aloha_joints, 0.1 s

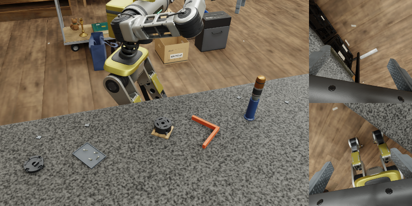R joints 107 12 -68 109 -65 107 -70, 279 5 349, 0 0 -100, -9 -100 0, 110. L joints -27 131 28 91 126 -85 14, 434 362 321, 0 0 -100, 8 100 0, 110. Torso joints 379. Base. Camera 564 -1131 842, -29 71 -64, 92 39 1
[-0.472, 2.290, 0.493, 1.593, 2.199, -1.482, 0.249, 1.00, 1.860, 0.204, -1.185, 1.909, -1.138, 1.875, -1.226, 1.00, 0.379, 0.000, 0.000, 0.000]

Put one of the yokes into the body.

[-0.505, 2.318, 0.519, 1.578, 2.212, -1.461, 0.238, 1.00, 1.859, 0.229, -1.182, 1.928, -1.131, 1.876, -1.205, 1.00, 0.379, 0.000, 0.000, -0.106]
